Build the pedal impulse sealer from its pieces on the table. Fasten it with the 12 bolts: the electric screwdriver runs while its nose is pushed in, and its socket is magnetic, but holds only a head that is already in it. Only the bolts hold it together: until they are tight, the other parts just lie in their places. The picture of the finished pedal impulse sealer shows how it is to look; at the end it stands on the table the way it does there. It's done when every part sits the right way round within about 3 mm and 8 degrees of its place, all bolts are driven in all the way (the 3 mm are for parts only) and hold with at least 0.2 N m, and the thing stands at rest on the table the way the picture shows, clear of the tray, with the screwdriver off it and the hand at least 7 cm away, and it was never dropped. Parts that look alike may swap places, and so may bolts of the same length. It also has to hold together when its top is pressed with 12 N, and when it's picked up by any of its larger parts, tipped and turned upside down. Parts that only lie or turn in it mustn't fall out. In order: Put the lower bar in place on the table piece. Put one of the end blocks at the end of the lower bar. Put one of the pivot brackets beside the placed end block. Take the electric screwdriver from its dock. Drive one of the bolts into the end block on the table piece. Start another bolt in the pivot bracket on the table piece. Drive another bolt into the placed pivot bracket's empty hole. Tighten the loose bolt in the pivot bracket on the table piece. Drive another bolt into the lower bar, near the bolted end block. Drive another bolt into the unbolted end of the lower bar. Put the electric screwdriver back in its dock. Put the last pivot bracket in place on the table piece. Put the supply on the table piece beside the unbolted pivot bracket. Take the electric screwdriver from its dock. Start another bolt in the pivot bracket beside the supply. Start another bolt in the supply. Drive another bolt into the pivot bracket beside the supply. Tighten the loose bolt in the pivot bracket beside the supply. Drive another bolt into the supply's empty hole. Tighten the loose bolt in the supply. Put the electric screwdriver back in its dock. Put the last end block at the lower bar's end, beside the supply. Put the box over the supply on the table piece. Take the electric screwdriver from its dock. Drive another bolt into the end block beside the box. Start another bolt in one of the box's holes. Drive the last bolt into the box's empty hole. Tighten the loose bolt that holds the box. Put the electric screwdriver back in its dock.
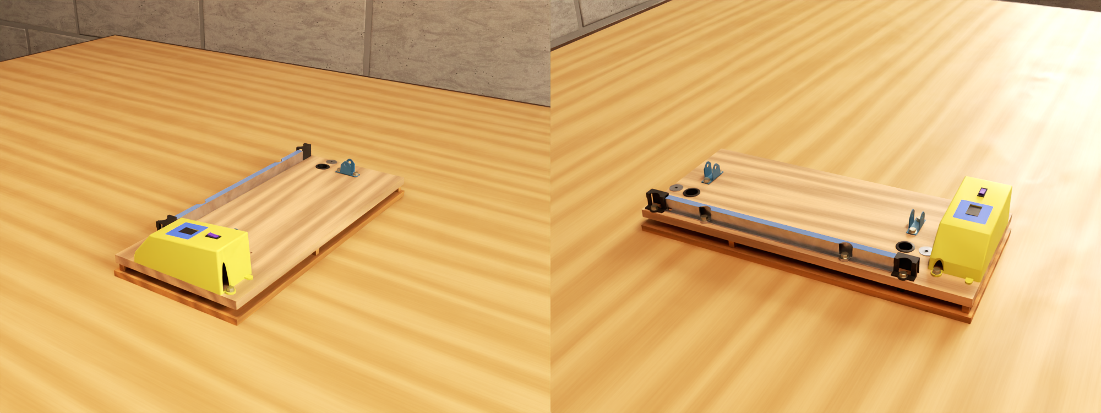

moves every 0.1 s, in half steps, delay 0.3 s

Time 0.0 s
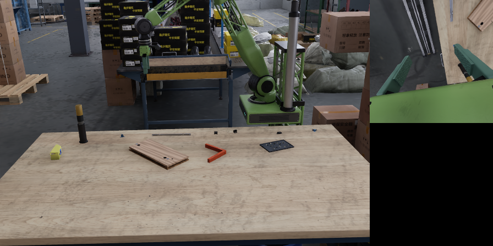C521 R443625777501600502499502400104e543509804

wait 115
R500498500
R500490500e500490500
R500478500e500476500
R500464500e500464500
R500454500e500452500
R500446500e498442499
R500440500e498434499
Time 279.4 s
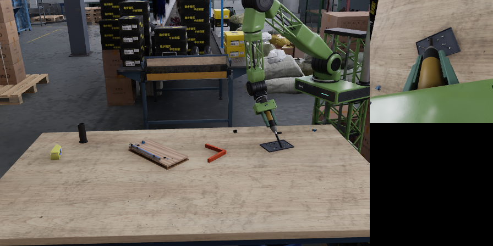C521 R612691706526570433404516479034e593530747

R496506502482462536500
R498508503490488510500
R498508506500518478500
R498510506504532462500
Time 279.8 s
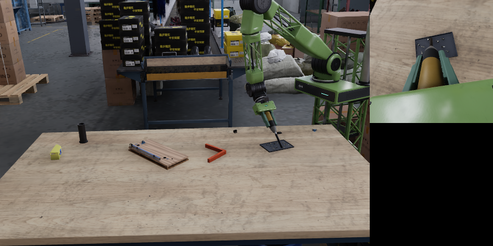C521 R612691706528567431411491455034e590533748

R500510507505532460500
R497510508496512485500
R495508507484486516500
R497510505480474530500
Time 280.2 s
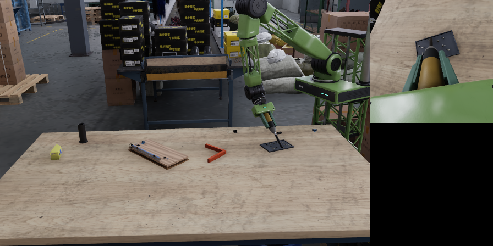C521 R612693707529560426405512473034e584539750

R497510505479478527500
R497510505487494505500
R499510504495508482500
R499508502498510482500
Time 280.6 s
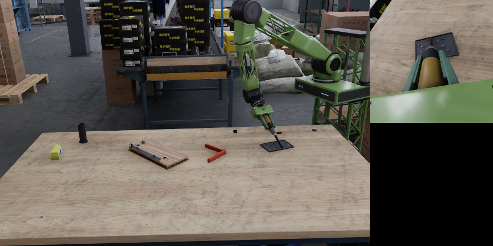C521 R611695709531554421409493460034e578546753

R500502500
hold
R500496500
hold
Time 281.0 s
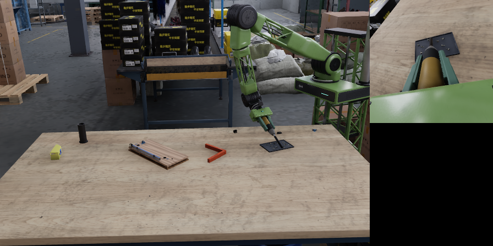C521 R611697709532548418407501464034e574551754

hold
R499496502
R499492504
R498488506504500501500
R499482504511500502500
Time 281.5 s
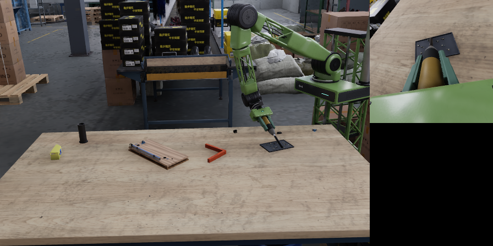C521 R611696709532549419407501464034e575550754

R504472498515500506500
R507462493523500509500
R512458489529500510500
R520456489533500513500
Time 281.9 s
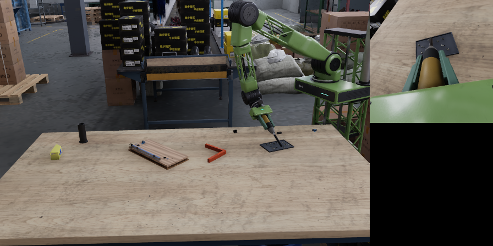C521 R611693710531555422407501464034e580542754

R518460491531500511500
R517466492528500509500
R513476495522500507500
R512484496515500506500
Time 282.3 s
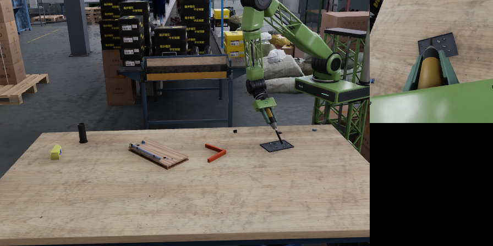C521 R614684708525574437407501464034e600521749

R506492499509500504500
hold
hold
hold
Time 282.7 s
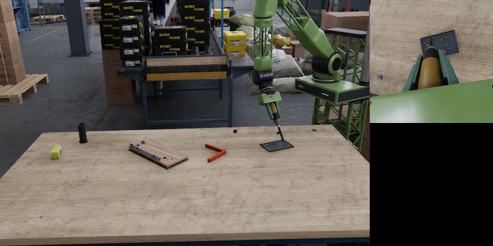C521 R616680707522582446407502465034e610512746

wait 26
R499496502
R492488502500502500500
R482478502
R459474503504506498500
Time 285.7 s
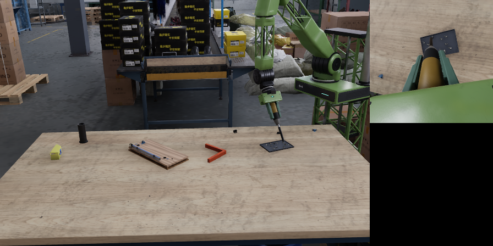C521 R616680707521582447407501464034e611512746

R432478504508512498500
R413482506513520499500
R405482505517526497500
R406484503517528497500
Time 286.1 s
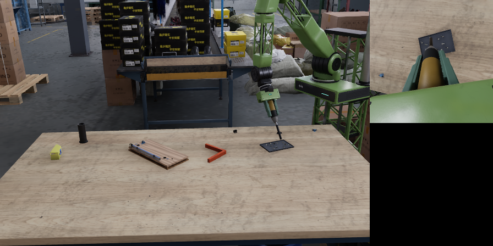C521 R607676708519584449405503469034e612508751

R411486502517528497500
R416488503516526498500
R420488504516526498500
R425490504516524498500
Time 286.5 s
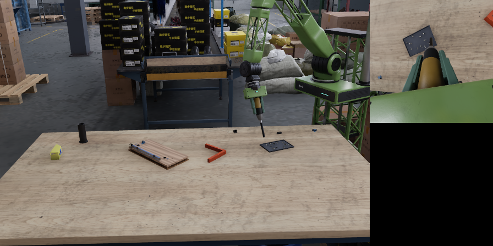C521 R589673709513589456401508487034e612506755

R430490503516522498500
R433490503514522497500
R430490503513522499500
R429490505513522499500
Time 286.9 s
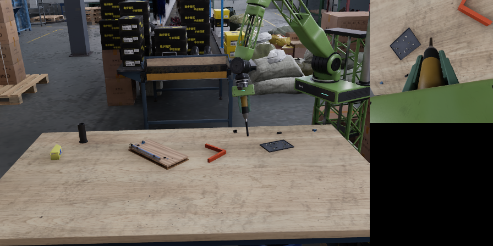C521 R572671710507593465401510507034e610507757

R427490504514524497500
R425490504517524497500
R417490504517526497500
R412488505518528498500
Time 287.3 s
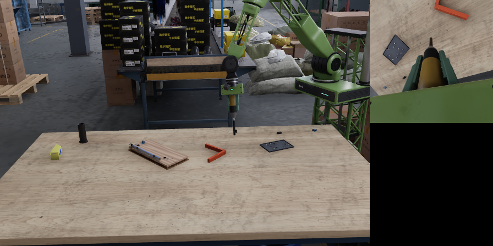C521 R556669711504596474404510524034e607509757

R409486506518530498500
R407486505518530498500
R409488506517528497500
R417490504517524497500
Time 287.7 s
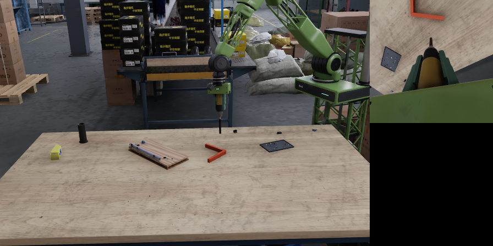C521 R535666712502599489412507548034e601516755

R429492505513518499500
R440492503507512500500
R454492503504508501500
R466494501503506499500
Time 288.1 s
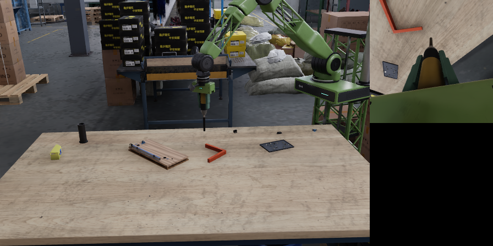C521 R518664714503600499422503562034e593525753

R481496499
hold
hold
hold
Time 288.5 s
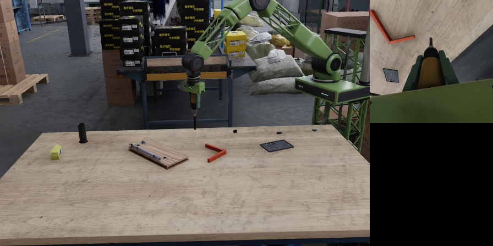C521 R509663714503600503426501567034e589530753

hold
B501500500
B506497501
B516492503
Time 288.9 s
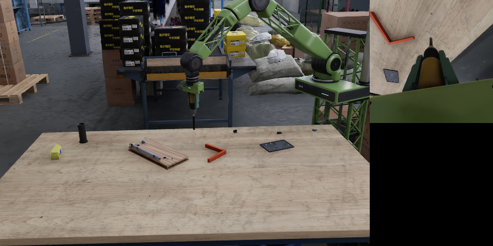C521 R509663714503600502426501567034e589530753

B527487504
B536483505
B544479507
B550475508
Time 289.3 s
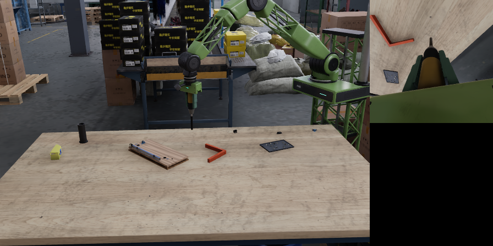C521 R501663712503600502425501566034e583530752

B554473508
B557471509
B557470509
B555471509
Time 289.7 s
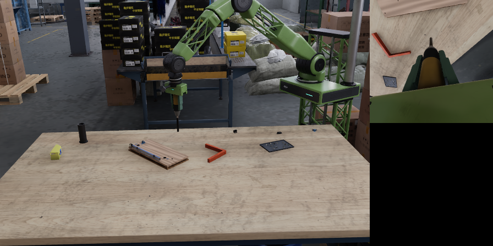C521 R481663708503600503424501565034e560530749

R500498500 B552473508
B547475508
B539478506
B531482505
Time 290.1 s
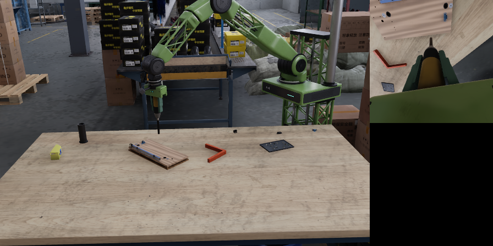C521 R454663701503600503422501562034e535530746

B522488504
B512494502
hold
hold
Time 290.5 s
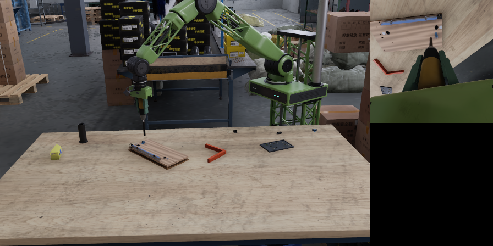C521 R442663699503600503421501561034e519530744

hold
hold
hold
hold
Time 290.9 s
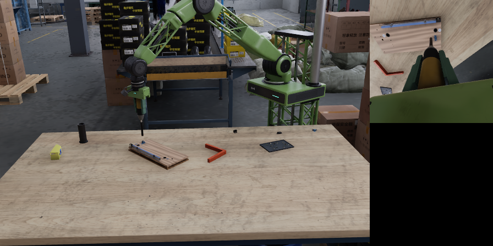C521 R441663699503600503421501561034e519530744

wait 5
R501502498
R504514498
R507524497
R507526497
R506518499
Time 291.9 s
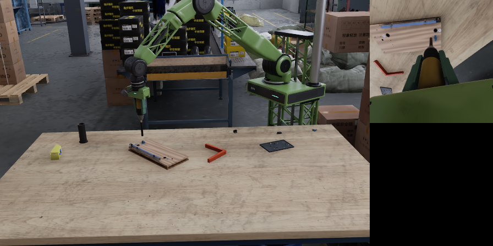C521 R442664698503600503421501561034e518531743

R504508501
hold
R500498500
hold
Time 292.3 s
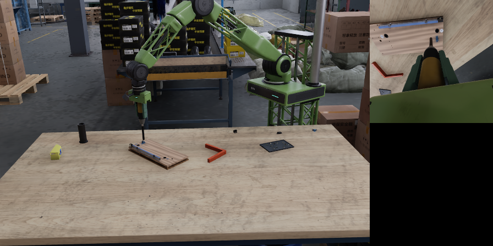C521 R443669698503600503421501561034e517532742

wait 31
R499500502
R495502504
R490506508
R488508511
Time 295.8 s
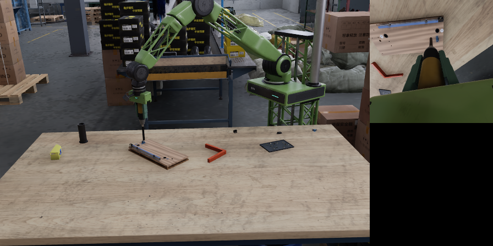C521 R443669698503600503421501561034e517532742

R487508513
R485508511
R488506511
R490506510
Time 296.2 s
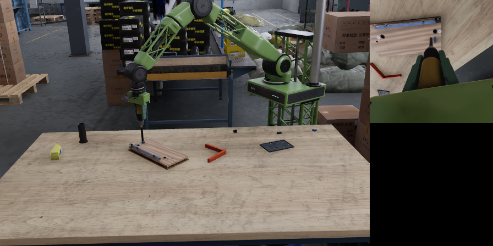C521 R440671701503600503421501561034e515534743

R496504509
R500504507
hold
hold
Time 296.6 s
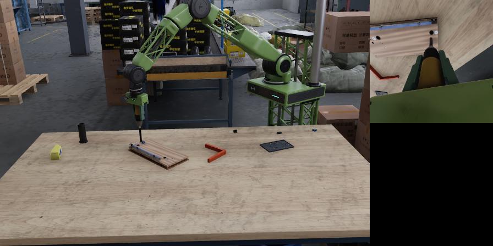C521 R438673703503600503421501561034e514536744

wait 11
R502500501
R502502501
R502502501
R500502500
R500502500
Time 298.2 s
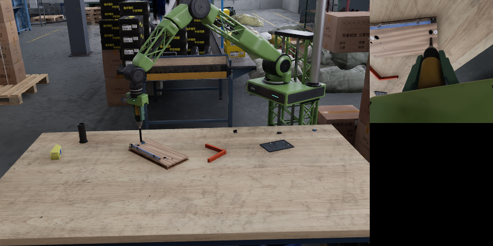C521 R438674703503600503421501561034e513536745

R500502500
R503502499
hold
R500500500
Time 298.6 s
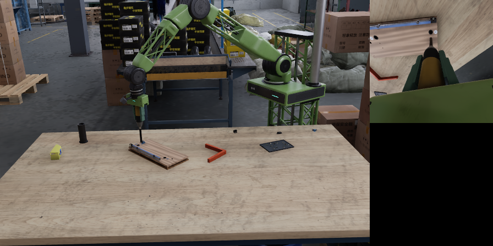C521 R438674703503600503421501561034e513536744

R500502500
hold
R500502500
R500502500
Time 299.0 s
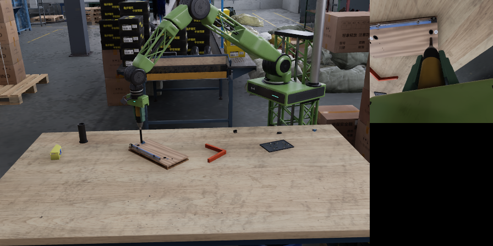C521 R439675703503600503421501561034e513536744

R499502502
R500500500
R500500500
R500502500
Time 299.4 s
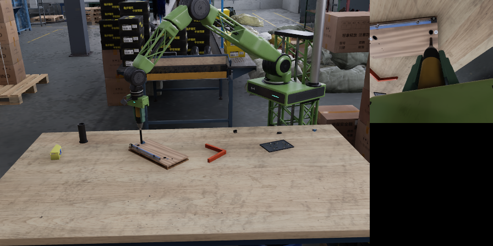C521 R439676703503600503421501561034e513537744

R500502500
R500500500
R500498500
hold
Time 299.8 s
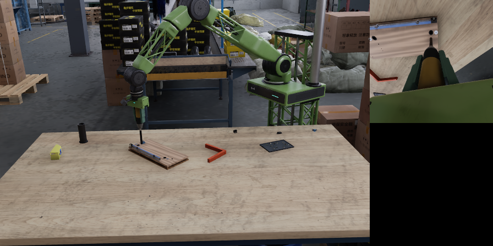C521 R439677703503600503421501561034e513537744

hold
hold
hold
hold
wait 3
